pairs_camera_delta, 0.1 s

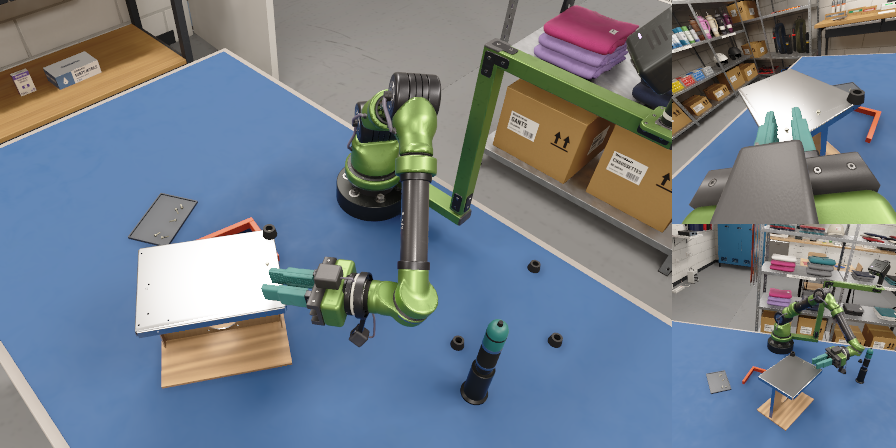R -96 94 873, -95 -8 30, 27 -70 66, 22. Camera 913, 1 -69 -72

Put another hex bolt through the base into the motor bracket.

position x=-14 y=-21 z=-9 rotation rx=-1.0 ry=+1.5 rz=-2.8 grip=+3
